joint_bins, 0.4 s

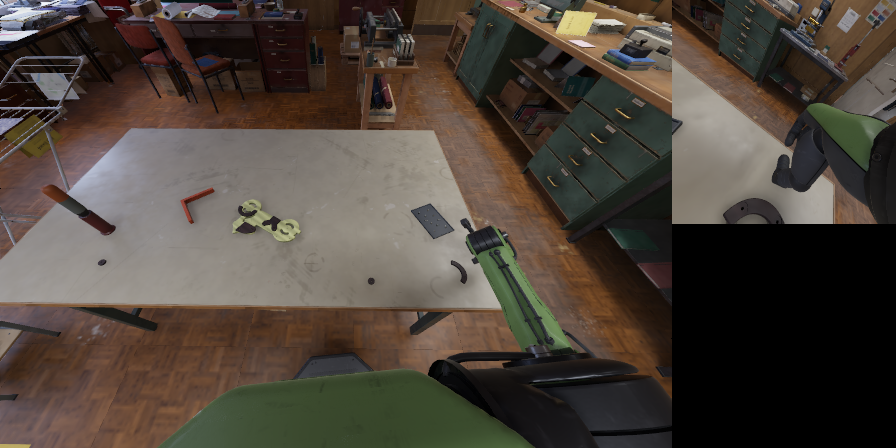R joints 0 41 92 -88 90, 413 -518 803, 5 -6 -100, 5 -100 6, 7, tips 18 31 104, 18 63 105, 7 44 68, -10 41 60. Torso joints 721. Base. Head -5 54. Camera 123 -7 1467, 59 -5 -81, -9 -100 0

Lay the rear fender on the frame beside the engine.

111 126 152 143 94 34 128 125 130 128 132 131 128 128 134 128 127 134 128 128 128 128 128 128
